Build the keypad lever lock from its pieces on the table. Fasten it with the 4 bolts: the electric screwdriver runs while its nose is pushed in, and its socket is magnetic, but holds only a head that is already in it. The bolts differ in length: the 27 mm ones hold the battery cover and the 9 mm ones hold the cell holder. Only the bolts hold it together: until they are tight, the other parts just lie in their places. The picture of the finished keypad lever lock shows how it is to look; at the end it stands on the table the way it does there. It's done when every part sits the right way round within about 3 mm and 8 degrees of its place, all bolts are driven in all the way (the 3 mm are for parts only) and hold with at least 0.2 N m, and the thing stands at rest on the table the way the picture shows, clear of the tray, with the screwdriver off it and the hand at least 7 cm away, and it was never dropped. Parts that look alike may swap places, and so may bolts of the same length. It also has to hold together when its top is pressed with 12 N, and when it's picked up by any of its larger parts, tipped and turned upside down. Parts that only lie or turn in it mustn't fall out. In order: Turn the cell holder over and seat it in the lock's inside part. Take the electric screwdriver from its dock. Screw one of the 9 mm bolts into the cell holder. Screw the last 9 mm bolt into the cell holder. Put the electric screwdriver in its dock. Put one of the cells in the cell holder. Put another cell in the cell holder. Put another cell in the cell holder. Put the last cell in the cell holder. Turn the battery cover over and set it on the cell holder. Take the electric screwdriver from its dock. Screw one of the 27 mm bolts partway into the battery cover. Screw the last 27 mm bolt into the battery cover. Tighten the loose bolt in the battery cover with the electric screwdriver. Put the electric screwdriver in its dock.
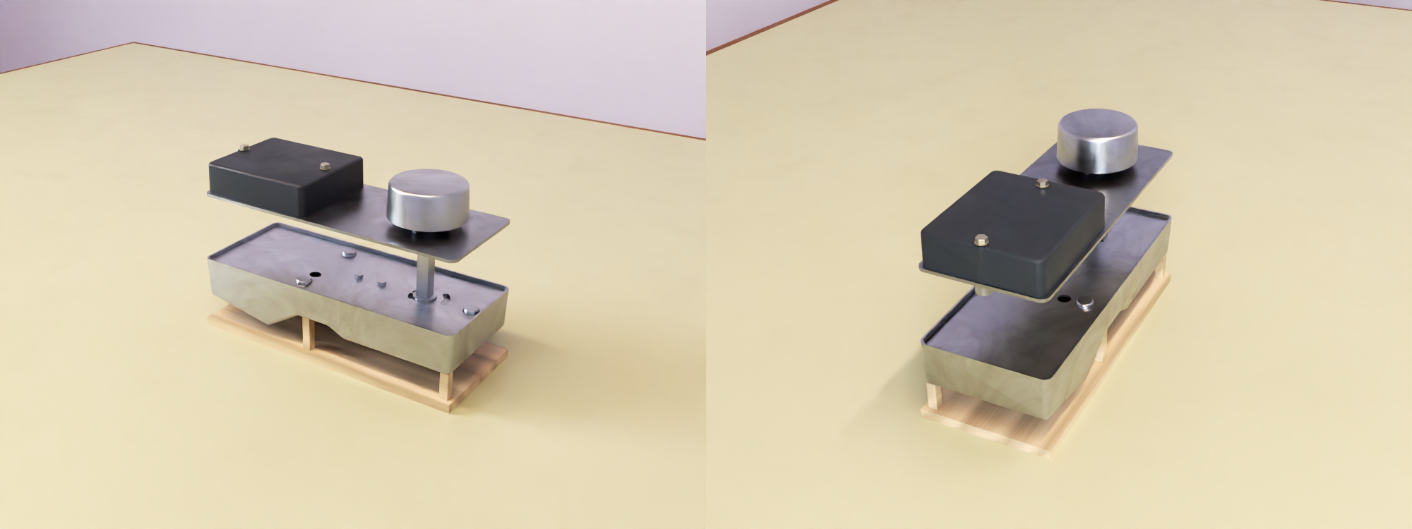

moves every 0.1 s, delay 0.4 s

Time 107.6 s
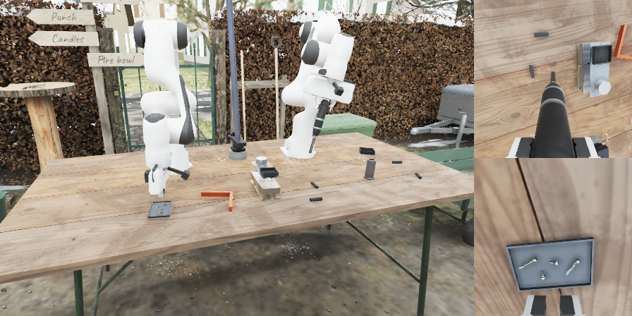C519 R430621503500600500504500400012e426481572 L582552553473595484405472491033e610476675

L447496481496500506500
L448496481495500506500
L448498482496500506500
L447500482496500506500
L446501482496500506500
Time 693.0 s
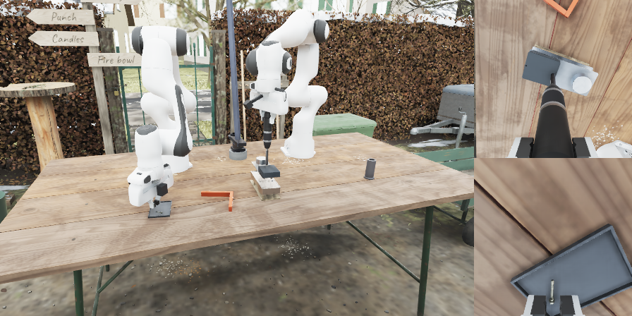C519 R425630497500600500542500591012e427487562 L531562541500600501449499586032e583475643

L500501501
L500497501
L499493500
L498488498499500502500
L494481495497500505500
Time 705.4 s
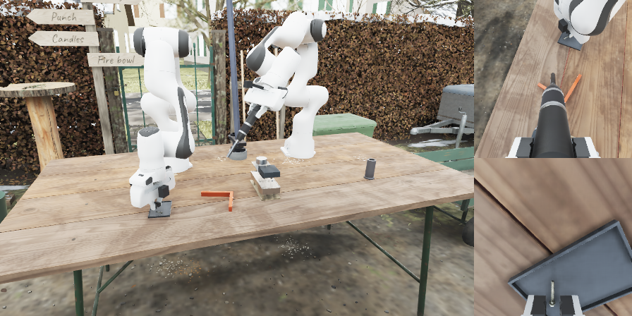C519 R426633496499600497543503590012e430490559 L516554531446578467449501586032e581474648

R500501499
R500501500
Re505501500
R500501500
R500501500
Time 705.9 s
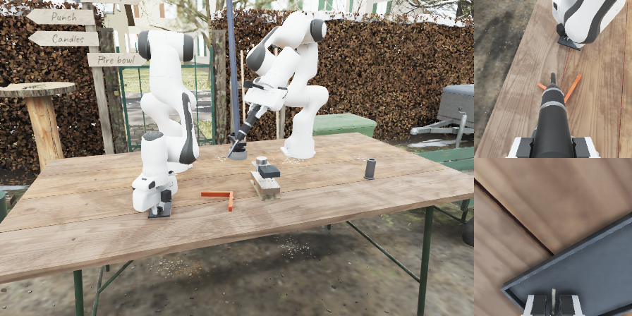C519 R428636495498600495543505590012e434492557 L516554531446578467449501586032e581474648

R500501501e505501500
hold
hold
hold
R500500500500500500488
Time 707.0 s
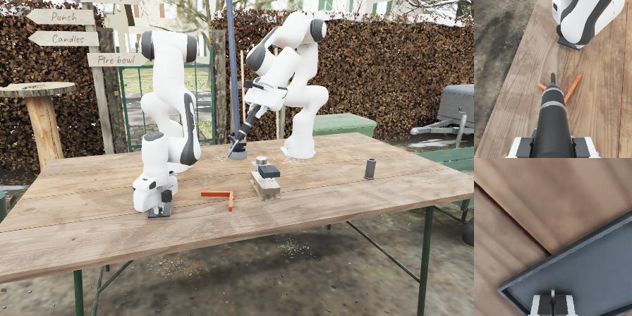C519 R428636495498600495543505590002e436492557 L516554531446578467449501586032e581474648

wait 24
R500498500
R501495501
R505489502500499499500
R511484503502497497500
R520477504504492493500
R529473507507486488500
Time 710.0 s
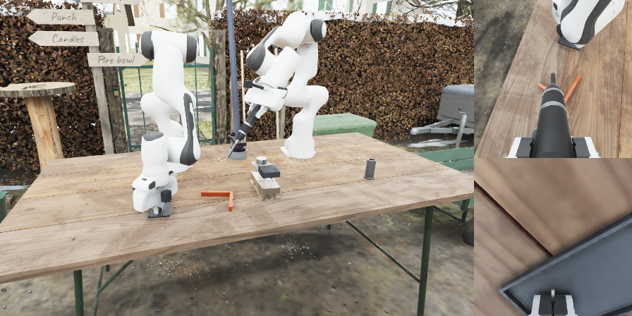C519 R428636495498600495543505590002e436492557 L516554531446578467449501586032e581474648

R537469508509481481500
R543466509510476476500
R545463510509474471500
R544462510508474469500
R542461510506475466500
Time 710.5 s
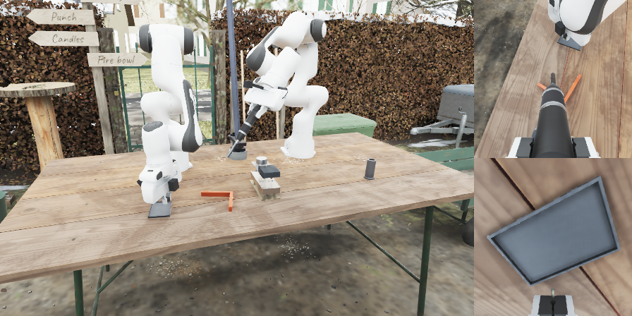C519 R440624499515599505525491597002e430484568 L516554531446578467449501586032e581474648

R541461511504476465500
R542464512502480466500
R543468513501483468500
R541479513500488475500
R536490512500492482500
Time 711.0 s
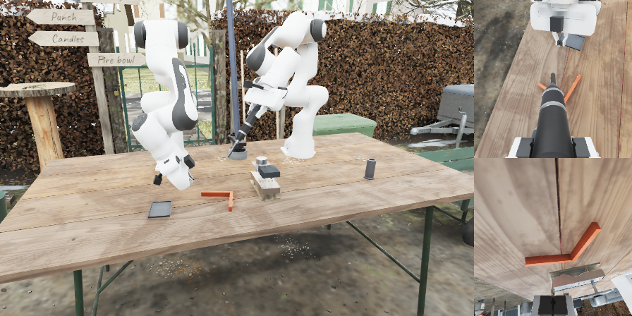C519 R463604504555577532469483593002e426481573 L516554531446578467449501586032e581474648

R530500511500496489500
R523507509
R516508507
R510506505
R505503503
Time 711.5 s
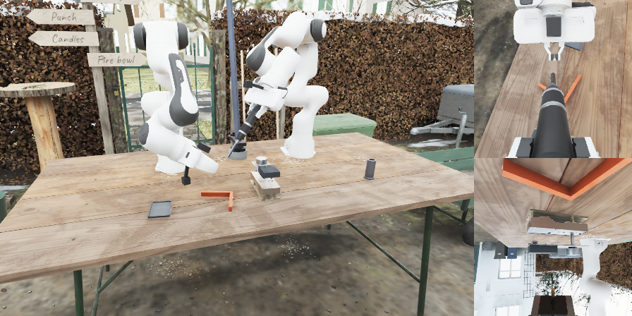C519 R483595510573552545446501584002e427483569 L516554531446578467449501586032e581474648

hold
hold
hold
hold
hold
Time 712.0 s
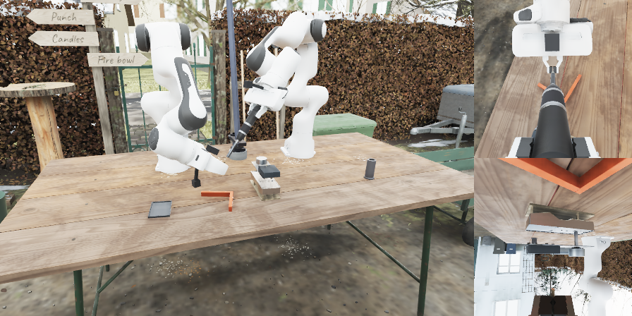C519 R488598513573551545447501585002e428483568 L516554531446578467449501586032e581474648

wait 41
L500501500
L500505499
L499508499
L497507499
L496504498
L496504498
L497504498
L498503499
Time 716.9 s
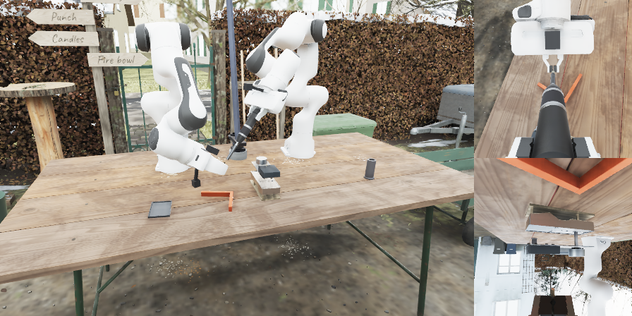C519 R488598513573551545447501585002e428483568 L515557530446578467449501586032e581475646

R500499500 L499501499
L499501499
hold
L498501499
hold
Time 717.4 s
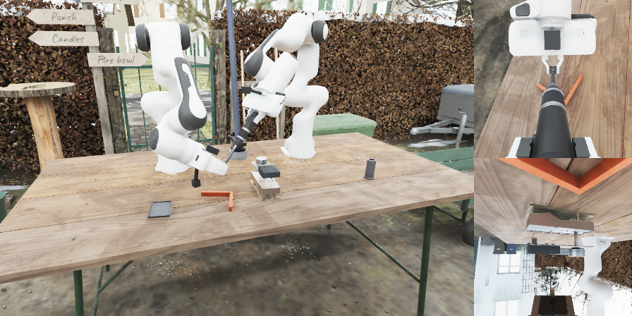C519 R488598513573551545447501585002e428483568 L514559530446578467449501586032e582475643

L497500499
R501499500499500501500
R500499500496500506500
R499498500493500510500 L499500500
R498497499492500512500
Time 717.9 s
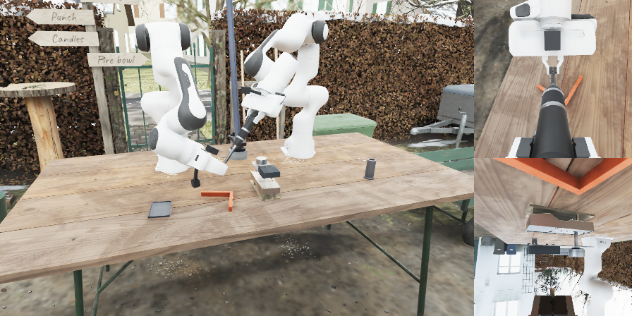C519 R487598513573551545447501585002e428483568 L513559529446577467449501586032e582475642

R498497499493500511500 L500500499503495502500
L500500500511484507500
R500498500499500502500 L501500499518474511500
L500500500520470512500
L500500500520470512500
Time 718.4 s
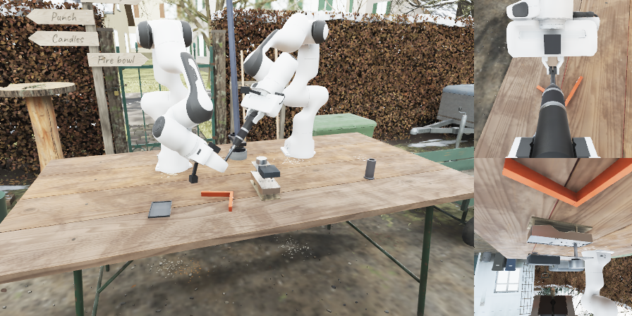C519 R486597512564567539447501585002e429480575 L513559529445577467447498585032e582475642

L499500500520471512500
L500501499520471513500
R500500500 L500500499520471513500
R500501500 L500499500517475510500
L500499500509487506500
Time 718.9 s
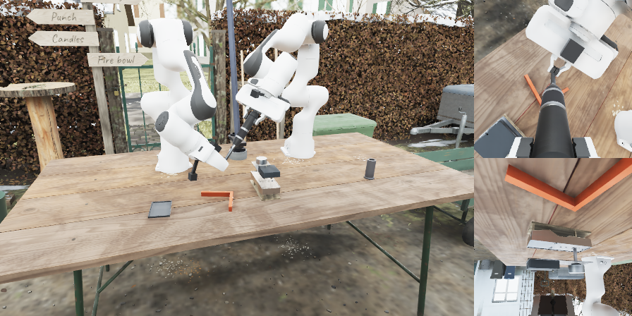C519 R487597512562568538447501585002e429480576 L513559529446577467419463546032e582475642

R500500500 L500499500497504499500
hold
hold
hold
hold
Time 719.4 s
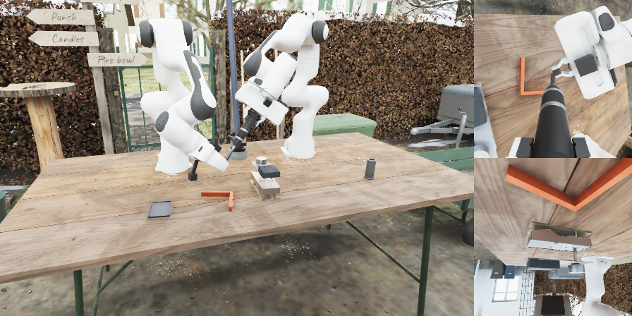C519 R487597512562568538447501585000e429480576 L513559529446578467417444504032e582476642

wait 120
R500499500
R498498499
R496496498
R492494497
R488492497499500501500 L501499500
R482492497497500504500 L503498499501499500500
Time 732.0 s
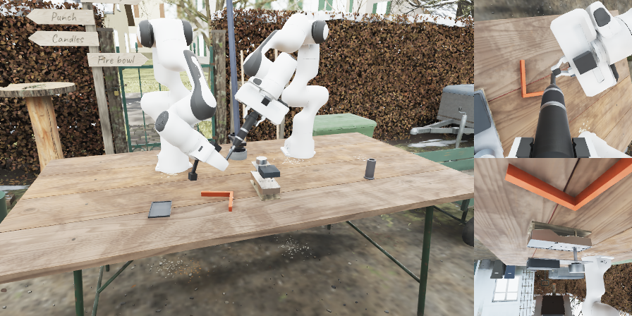C519 R486596512562568538447501585000e429480576 L513559529446577467417445507032e582476642

R477493499495500507500 L506495498502499498500
R471495502493500512500 L511491497504499495500
R467497505490500517500 L514487496506499491500
R465499508486500522500 L519484494510499486500
R464500509485500524500 L524482492513498482500
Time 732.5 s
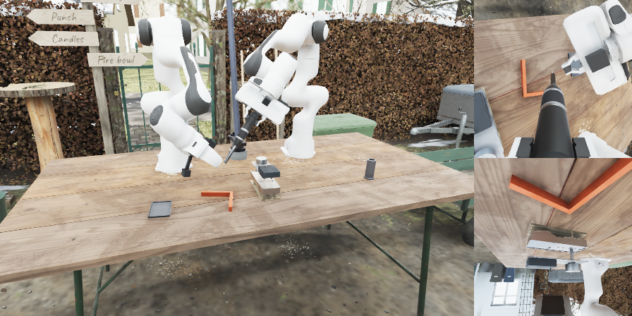C519 R479593511559573535447502585000e427478581 L514559529448579467416446506032e582475642

R465501509484499525500 L527482490515497480500
R466501509485499524500 L525485491515497480500
R470501509487500521500 L523492492513497482500
R474500508489500517500 L520498493510498486500
R481501507493499511500 L515504495506499491500
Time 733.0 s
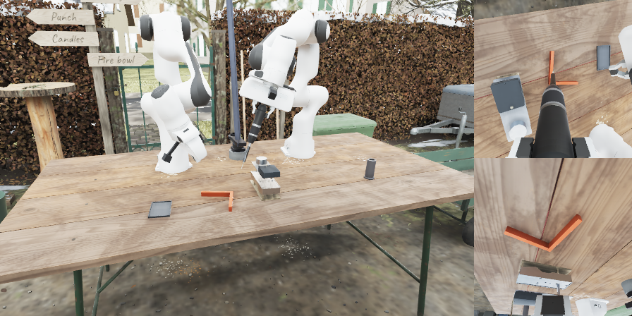C519 R462592514531593518447501585000e425474596 L523552526470594481405469495032e583475642

R487501505496500507500 L509507497504499495500
R493501503 L504508500502500498500
L501507500
L500503500
hold
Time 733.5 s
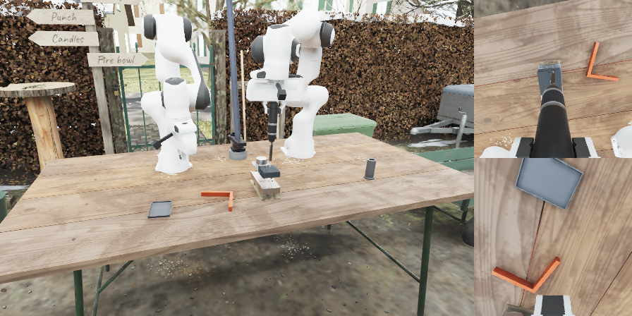C519 R448593519501600500447501585000e424473612 L534550522498600499401498487032e586479630

R500500500
hold
hold
L499499500
hold
hold
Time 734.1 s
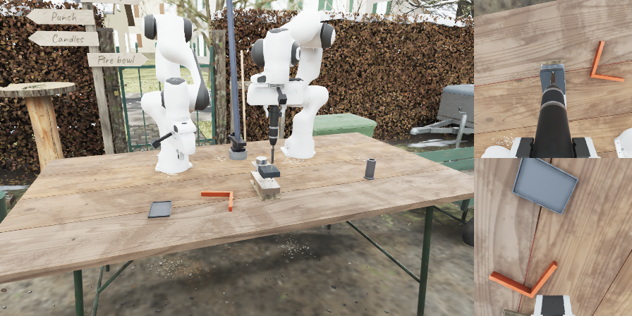C519 R447593519500600499447501585000e424473612 L535552522498600499401498488032e586479629

hold
hold
hold
hold
hold
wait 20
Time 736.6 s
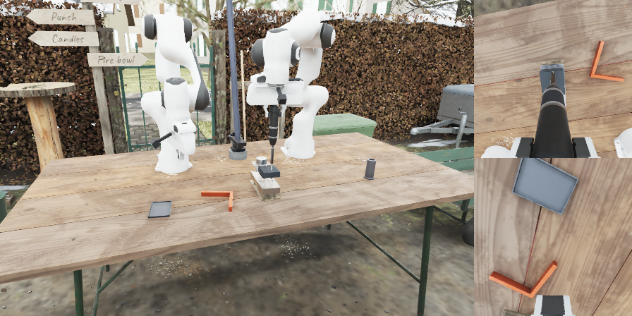C519 R447593519500600499447501585000e424473612 L535552522498600499401498488032e586479629

hold
L501499501
L501501502
L502502503
L502503504
L502503503
L501503502
L500502501
L499503500
L499504500
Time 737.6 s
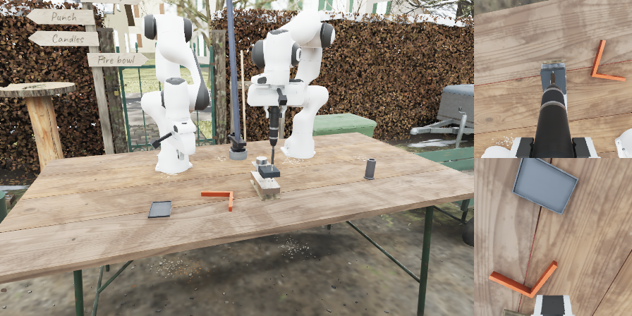C519 R447593519500600499447501585000e424473612 L535554524498600499401498488032e586479630

L500505501
L500504501
L500504500
L500504500
L500505500
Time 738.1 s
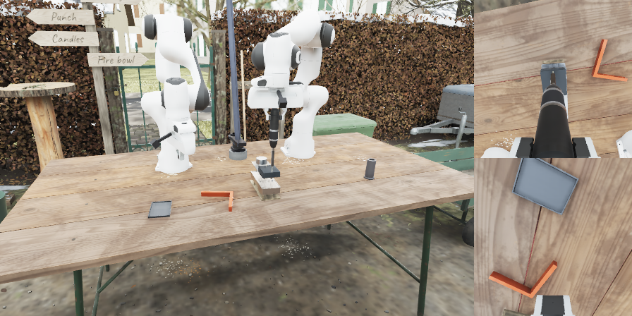C519 R447593519500600499447501585000e424473612 L535556524498600500401498488032e586479630

L500505500
L501505500
L501504500
L500502500
L500499500
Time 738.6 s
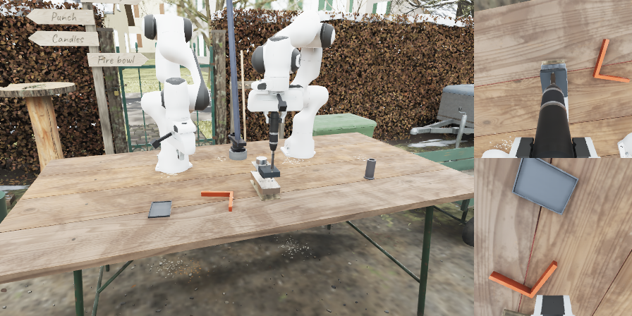C519 R447593519500600499447501585000e424473612 L535559524498600499401498488032e586479629

hold
hold
hold
hold
hold
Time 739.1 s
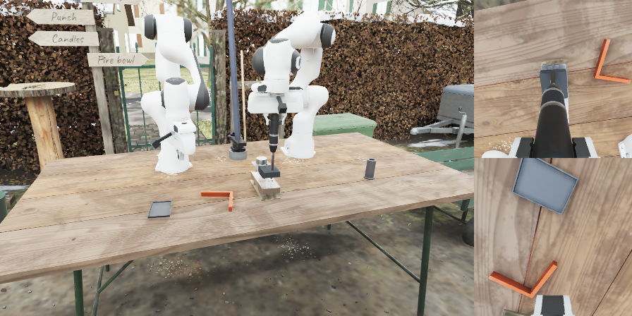C519 R447593519500600499447501585000e424473612 L535560524498600499401498488032e586479629

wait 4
L499499500
L498499500
hold
L500499500
L502499500
L503499500
L503499501501500499500
hold
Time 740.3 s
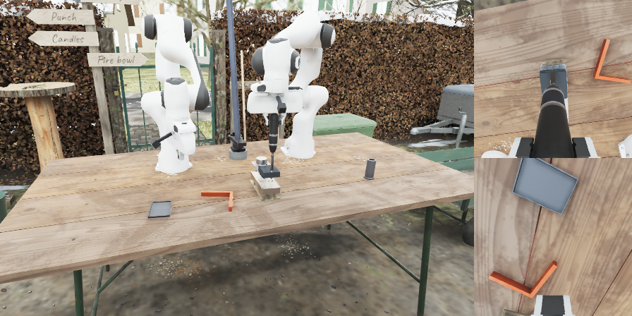C519 R447593519500600499447501585000e424473612 L535560524499600499401499488032e586479629

hold
L500500500
L499500500
hold
hold
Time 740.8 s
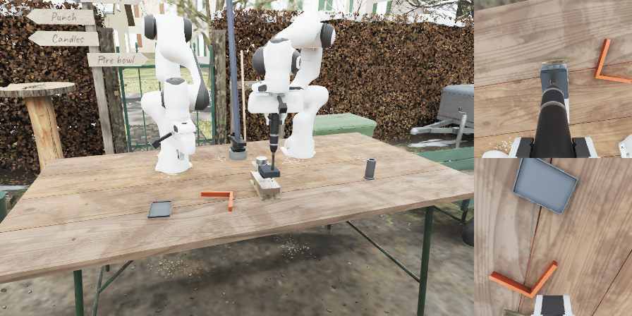C519 R447593519500600499447501585000e424473612 L536560524498600499401498488032e586479629

hold
hold
hold
hold
hold
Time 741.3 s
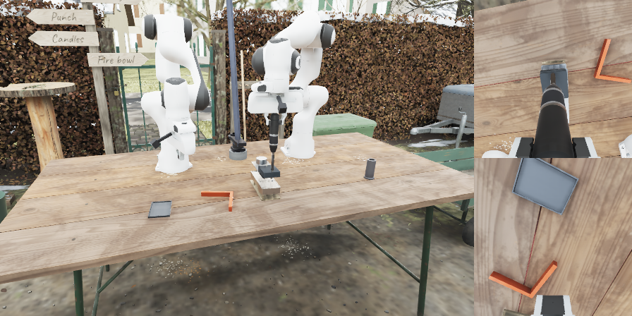C519 R447593519500600499447501585000e424473612 L535560524499600500401499488032e586479629

hold
L500501500
L500503500
L500505500
hold
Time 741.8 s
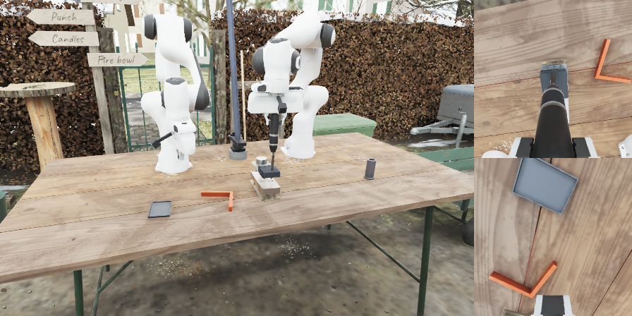C519 R447593519500600499447501585000e424473612 L535560524499600499401498488032e586479629

L501505501
L501505501
hold
L501505501
hold
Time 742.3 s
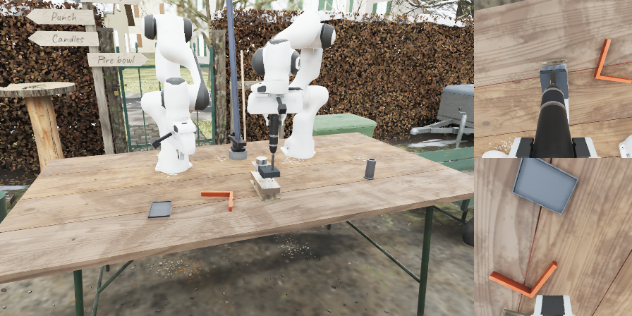C519 R447593519500600499447501585000e424473612 L535561524499600500401499488032e586479629

L502506501
hold
L501506501
hold
hold
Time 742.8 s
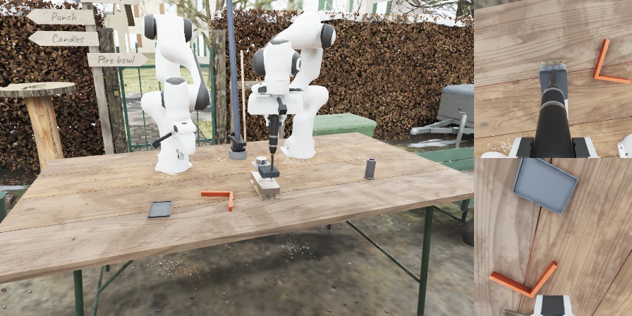C519 R447593519500600499447501585000e424473612 L535561524498600500401498488032e586479629

L501507501
hold
hold
hold
hold
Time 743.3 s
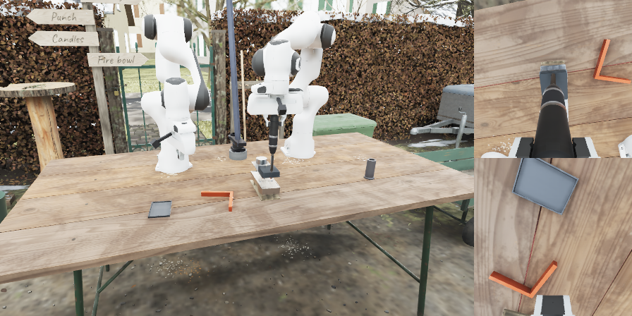C519 R447593519500600499447501585000e424473612 L535561524498600499401498488032e586479628

hold
L502507501
hold
hold
hold
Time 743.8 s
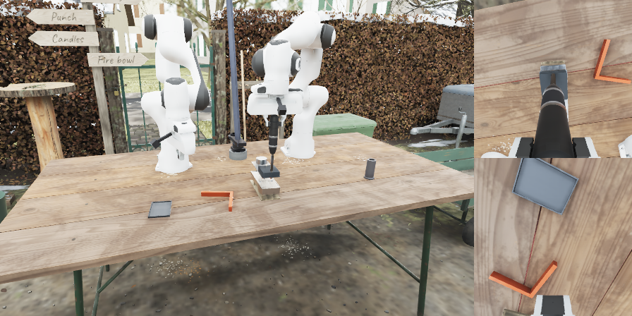C519 R447593519500600499447501585000e424473612 L535562524498600499401498488032e586479628

L501507502
hold
hold
hold
hold
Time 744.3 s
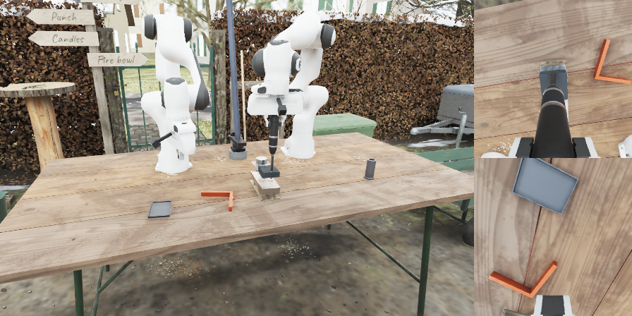C519 R447593519500600499447501585000e424473612 L535562524498600500401498488032e586479628

hold
hold
hold
hold
hold
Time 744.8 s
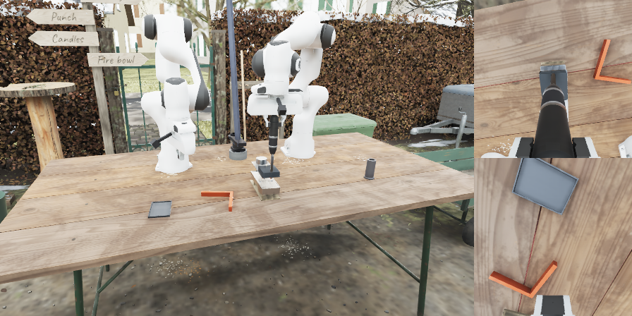C519 R447593519500600499447501585000e424473612 L535562524498600499401498488032e586479628

hold
hold
L502506501
hold
hold
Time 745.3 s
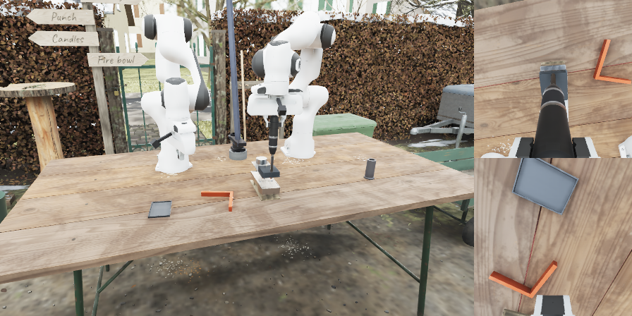C519 R447593519500600499447501585000e424473612 L535562524498600499401498488032e586479628

L501506501
hold
hold
hold
hold
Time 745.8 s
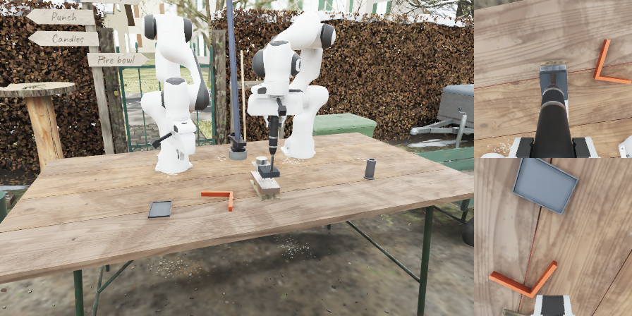C519 R447593519500600499447501585000e424473612 L535562524498600499401498488032e586479628

L501506501
hold
hold
L502506501
hold
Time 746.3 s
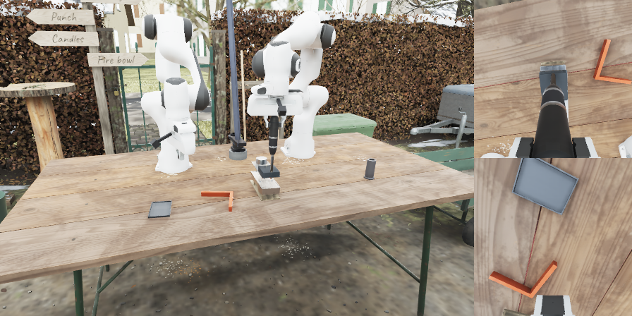C519 R447593519500600499447501585000e424473612 L535562524498600499401498488032e586479628

hold
L501506501
hold
hold
hold
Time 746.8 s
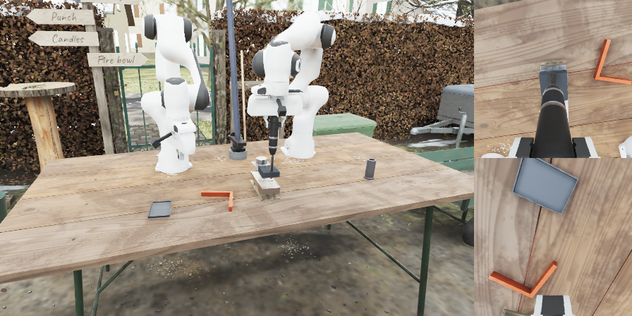C519 R447593519500600499447501585000e424473612 L535563524498600499401498488032e586479628

hold
hold
hold
hold
hold
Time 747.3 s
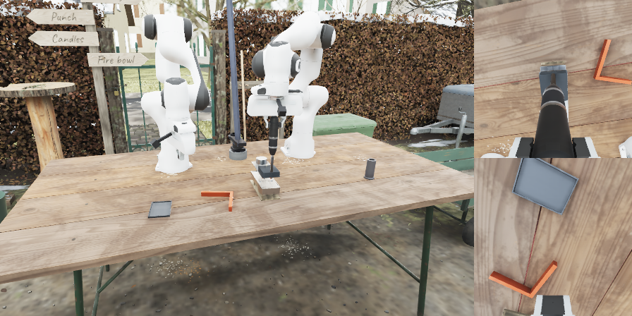C519 R447593519500600499447501585000e424473612 L535563524498600499401498488032e586480628

hold
hold
Le490500502
hold
L501505501
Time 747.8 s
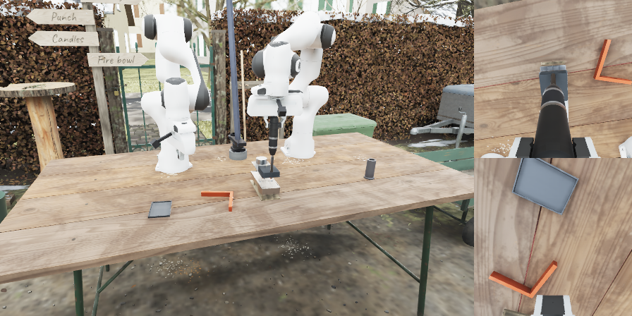C519 R447593519500600499447501585000e424473612 L535563524498600499401498488032e586480628

hold
L501506501
hold
hold
hold
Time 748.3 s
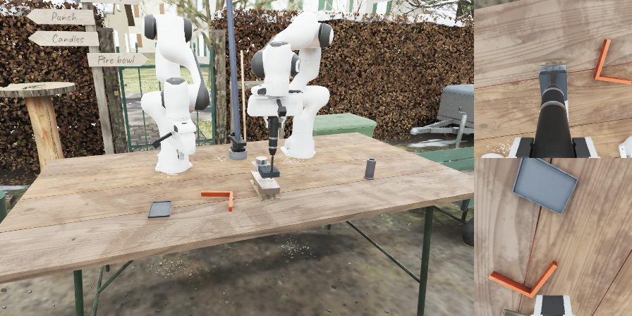C519 R447593519500600499447501585000e424473612 L535563524498600499401498488032e584479629

L502506501
hold
hold
hold
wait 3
L501505501
